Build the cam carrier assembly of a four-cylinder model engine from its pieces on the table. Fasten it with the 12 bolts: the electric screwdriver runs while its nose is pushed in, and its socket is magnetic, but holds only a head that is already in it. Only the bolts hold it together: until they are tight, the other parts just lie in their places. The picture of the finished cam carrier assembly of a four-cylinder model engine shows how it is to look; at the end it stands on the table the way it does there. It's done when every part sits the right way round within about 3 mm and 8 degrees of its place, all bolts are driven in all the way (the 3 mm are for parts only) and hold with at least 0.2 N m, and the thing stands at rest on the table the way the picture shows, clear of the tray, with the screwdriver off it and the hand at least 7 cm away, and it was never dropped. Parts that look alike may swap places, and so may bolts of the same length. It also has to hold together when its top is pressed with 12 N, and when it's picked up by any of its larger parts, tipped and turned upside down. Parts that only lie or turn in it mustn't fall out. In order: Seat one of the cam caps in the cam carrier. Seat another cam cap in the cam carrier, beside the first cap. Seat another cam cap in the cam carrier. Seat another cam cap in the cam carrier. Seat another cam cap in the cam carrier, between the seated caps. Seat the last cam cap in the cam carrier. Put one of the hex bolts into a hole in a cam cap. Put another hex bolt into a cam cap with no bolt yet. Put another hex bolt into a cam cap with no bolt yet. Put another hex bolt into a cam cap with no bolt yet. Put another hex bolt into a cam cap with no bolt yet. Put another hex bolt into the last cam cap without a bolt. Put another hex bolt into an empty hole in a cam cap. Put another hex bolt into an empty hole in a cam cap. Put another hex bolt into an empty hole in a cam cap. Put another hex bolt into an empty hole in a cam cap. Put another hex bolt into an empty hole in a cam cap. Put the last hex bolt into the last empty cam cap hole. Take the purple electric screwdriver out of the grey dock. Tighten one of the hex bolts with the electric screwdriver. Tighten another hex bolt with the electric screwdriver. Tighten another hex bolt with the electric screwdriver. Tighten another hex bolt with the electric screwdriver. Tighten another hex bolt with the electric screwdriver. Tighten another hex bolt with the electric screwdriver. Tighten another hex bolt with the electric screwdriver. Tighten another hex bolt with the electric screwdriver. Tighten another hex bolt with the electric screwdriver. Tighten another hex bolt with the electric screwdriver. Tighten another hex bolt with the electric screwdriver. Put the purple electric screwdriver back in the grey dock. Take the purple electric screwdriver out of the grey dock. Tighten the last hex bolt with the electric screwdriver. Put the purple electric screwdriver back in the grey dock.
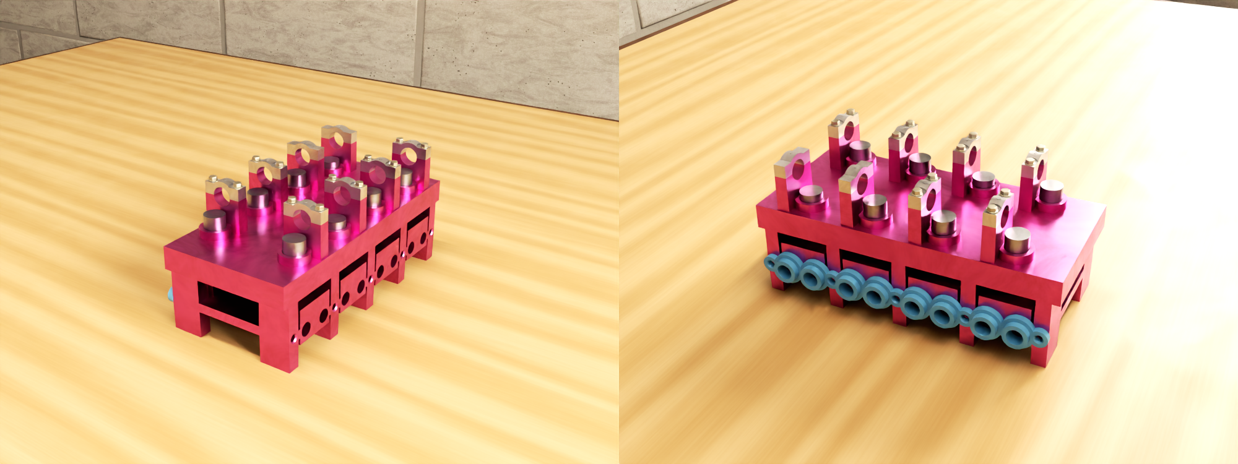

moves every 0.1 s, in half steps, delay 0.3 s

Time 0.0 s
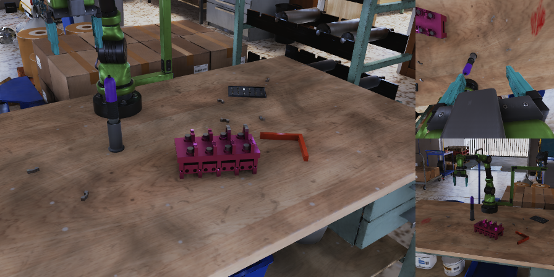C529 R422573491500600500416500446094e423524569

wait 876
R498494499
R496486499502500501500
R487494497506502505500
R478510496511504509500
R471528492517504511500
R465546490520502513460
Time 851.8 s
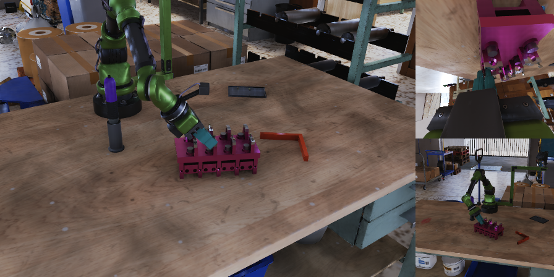C529 R505629477563575520470500595006e442548528

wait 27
R500500500500500500515
R500500500500500500505
hold
hold
hold
hold
R500498500
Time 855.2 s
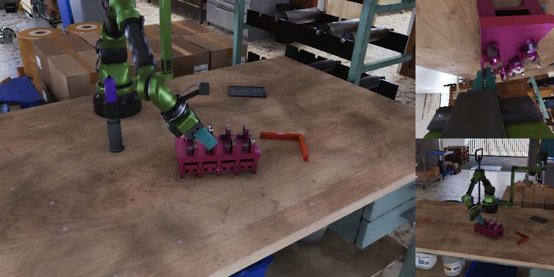C529 R505629477563575520470500595011e442548528

R500490500
R500478500
R500466500
R500458500
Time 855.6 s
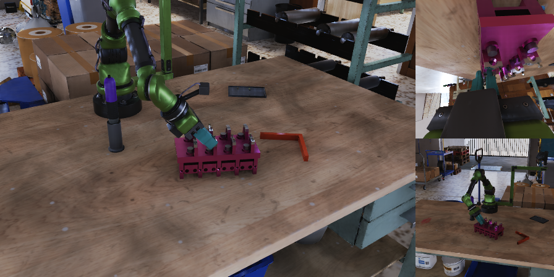C529 R505629477563575520470500595011e442548528

R505462506
R510468516502496501500
R520476533507488508500
R529482548509478515500
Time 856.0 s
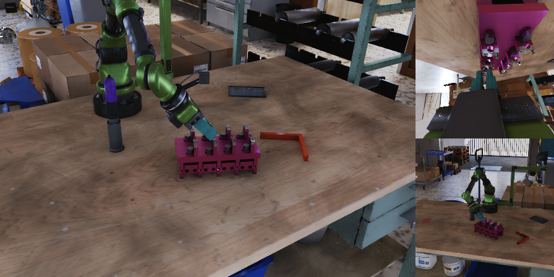C529 R505621478563575520470500595011e441545531

R538488565510472520500
R546492581509468525500
R548498588506468525500
R545502591504468524500
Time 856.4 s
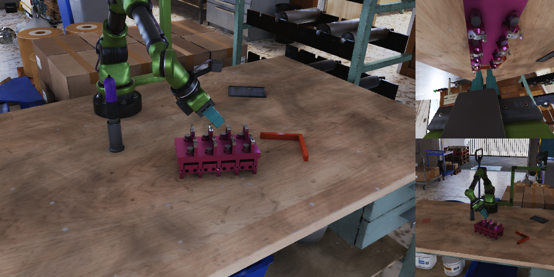C529 R511616488552579532457491590011e446544534

R543506594501470521500
R543508594500472520500
R539510596498472519500
R535512595495472516500
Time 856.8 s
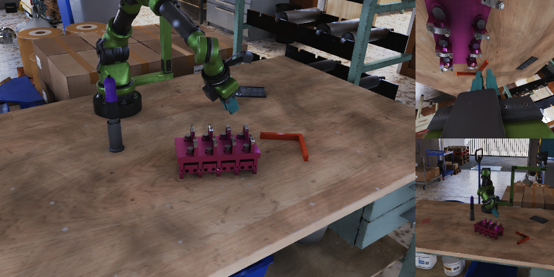C529 R521617508527585544440480577011e456545539

R532512596492474517500
R530510595490476515500
R529512596490476513500
R526516597490474513500
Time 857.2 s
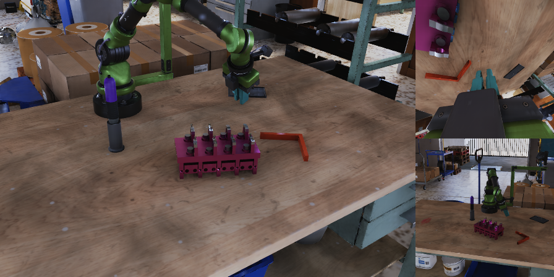C529 R529619529506589544428473564011e464545547

R523518597489476511500
R519518596487476507500
R516518596485476506500
R513518597486478505500
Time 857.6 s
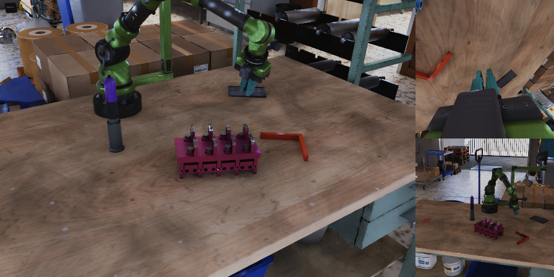C529 R534622550490593536420471552011e471545556

R511522597486478502500
R508522597484478500500
R505524598484478500500
R504524599485478496500
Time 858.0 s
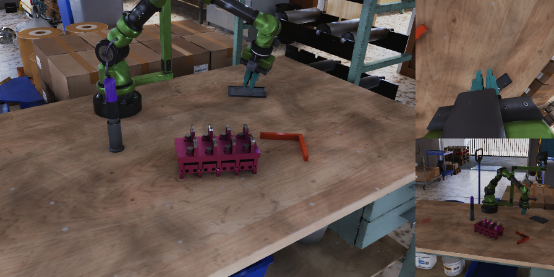C529 R537627571481595523413473541011e475545568

R502526598485478493500e508504542
R501526597485478493500e511508529
R499530596487478490500e512512520
R496532596487478487500e514514518
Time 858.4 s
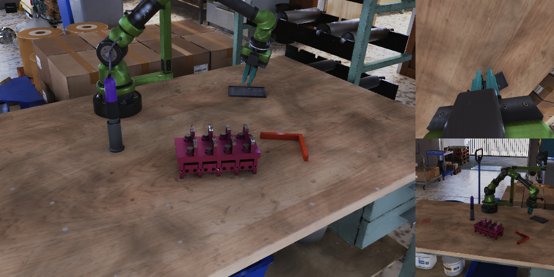C529 R538632593481598508406479528011e478546579

R491534592488478486500e515516517
R491536589490478484500e515518517
R491538574492480484500e516518512
R493538555497484485500e515518507
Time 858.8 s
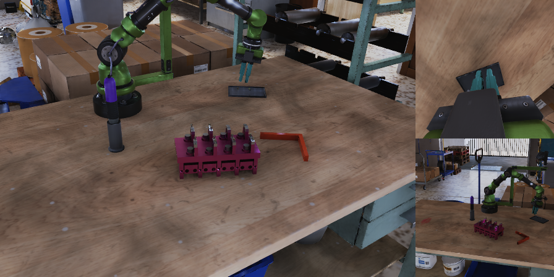C529 R537639613489599496402489514011e481549583

R493534535497492490500e516520500
R496528522498496496500e518522494
R500522510
R500518503e510514490
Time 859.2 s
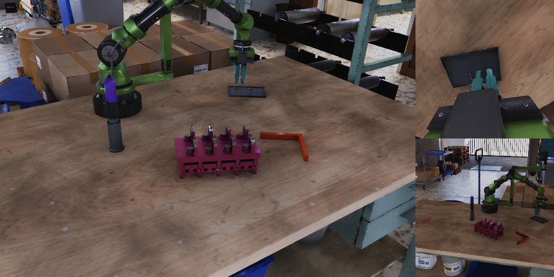C529 R535647626500600490400500503011e484553585

R500510500
hold
hold
hold
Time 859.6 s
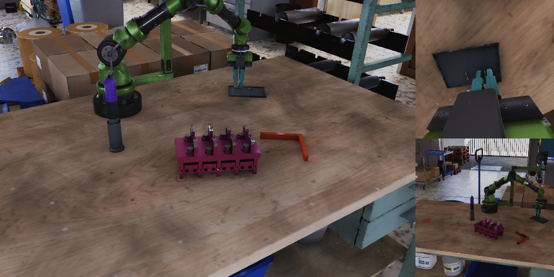C529 R534651627500600490400500502011e487557584

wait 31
R500502500
R500504500500498500500
R500508500
R500510500500498500500
R500508500500498500500
R500506500
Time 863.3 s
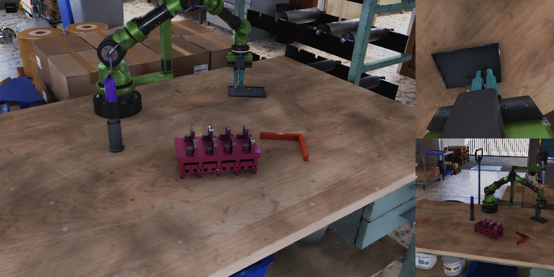C529 R535652627500600490400500501011e487557584

R500506500
hold
R500502500
hold
